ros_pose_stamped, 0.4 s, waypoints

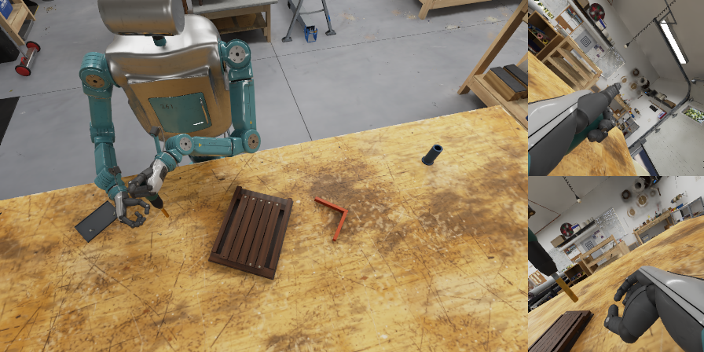R 519 -137 109, 32 91 -26, 95 -32 3, 2, tips 18 34 107, 19 60 108, 6 44 74. L 562 -121 348, 34 -94 6, -94 -34 -4, 0, tips 65 -95 80, 22 -33 67, 5 -29 64. Base. Camera 965 222 961, -54 6 -84, 14 99 -3
right_pose: {position: {x: 0.5190, y: -0.1373, z: 0.1093}, orientation: {x: -0.642, y: -0.468, z: -0.500, w: 0.344}}
right_gripper: {position: 0.0024}
right_thumb: {thumb_x: 0.0178, thumb_y: 0.0343, thumb_z: 0.1066}
right_index: {index_x: 0.0186, index_y: 0.0598, index_z: 0.1078}
right_middle: {middle_x: 0.0064, middle_y: 0.0435, middle_z: 0.0745}
left_pose: {position: {x: 0.5616, y: -0.1206, z: 0.3480}, orientation: {x: 0.554, y: -0.406, z: 0.604, w: 0.405}}
left_gripper: {position: 0.0000}
left_thumb: {thumb_x: 0.0647, thumb_y: -0.0954, thumb_z: 0.0799}
left_index: {index_x: 0.0217, index_y: -0.0325, index_z: 0.0670}
left_middle: {middle_x: 0.0050, middle_y: -0.0287, middle_z: 0.0636}
base: {forward: 0.0000, left: 0.0000, turn_left: 0.000}

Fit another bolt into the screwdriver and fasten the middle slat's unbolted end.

right_pose: {position: {x: 0.5218, y: -0.1389, z: 0.0947}, orientation: {x: -0.698, y: -0.520, z: -0.401, w: 0.286}}
right_gripper: {position: 0.0025}
right_thumb: {thumb_x: 0.0178, thumb_y: 0.0341, thumb_z: 0.1066}
right_index: {index_x: 0.0189, index_y: 0.0593, index_z: 0.1081}
right_middle: {middle_x: 0.0064, middle_y: 0.0436, middle_z: 0.0747}
left_pose: {position: {x: 0.5780, y: -0.0900, z: 0.3358}, orientation: {x: 0.578, y: -0.373, z: 0.626, w: 0.367}}
left_thumb: {thumb_x: 0.0645, thumb_y: -0.0961, thumb_z: 0.0801}
left_index: {index_x: 0.0223, index_y: -0.0358, index_z: 0.0623}
left_middle: {middle_x: 0.0053, middle_y: -0.0343, middle_z: 0.0575}
